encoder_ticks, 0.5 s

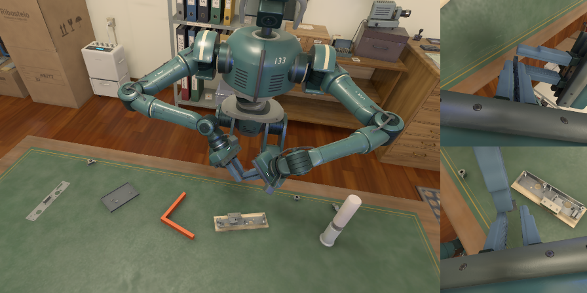R joints 67 45 -87 124 -128 45 21, 408 -12 124, 34 63 -70, 90 -43 5, 19. L joints 81 36 -95 97 -60 58 21, 412 14 134, -26 -62 -74, -35 -65 67, 5. Torso joints 363. Base. Camera 999 -20 796, -73 -9 -68, -17 98 6
2810,2561,1055,3464,587,2564,2286,19,2972,2456,972,3150,1363,2708,2290,5,363,0,0,2048

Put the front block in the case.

2830,2610,1065,3509,626,2575,2271,19,2946,2461,981,3110,1331,2737,2118,0,363,0,0,2048
